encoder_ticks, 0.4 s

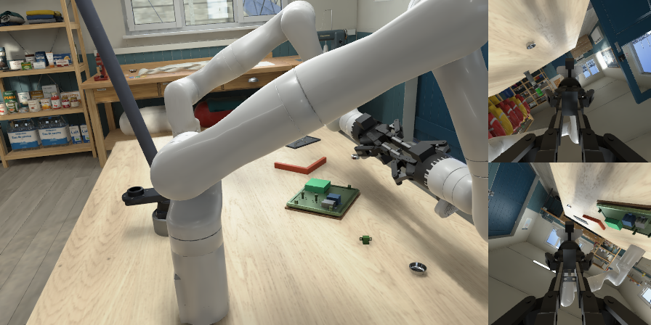R joints -20 62 -3 95 -72 95 7, 530 -171 956, 0 100 0, -87 0 -50, 20. L joints 26 62 15 97 -112 94 4, 529 -119 957, 0 -100 0, 87 0 50, 20. Camera 71 -945 1265, 12 93 -34, 99 -16 -7
1823,2750,2012,3132,1228,3123,2128,20,2344,2753,2218,3147,768,3122,2098,20

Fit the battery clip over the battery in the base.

1823,2750,2012,3132,1228,3123,2128,30,2344,2754,2218,3147,768,3122,2098,14
